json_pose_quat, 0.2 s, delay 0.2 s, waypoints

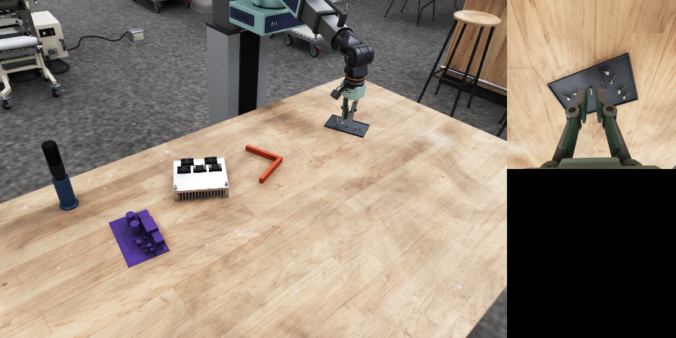R 646 -139 52, 0 5 -100, -100 -5 0, 12. Base. Camera 1339 -1187 723, -59 52 -61, 64 77 4
{"arm": {"position": [0.646, -0.139, 0.052], "rotation": [0.017, -0.724, 0.689, 0.016], "gripper": 0.012}, "base": [0.000, 0.000, 0.000]}

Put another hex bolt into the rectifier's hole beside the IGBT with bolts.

{"arm": {"position": [0.645, -0.138, 0.034], "rotation": [0.018, -0.725, 0.688, 0.016]}, "base": [0.000, -0.001, 0.000]}
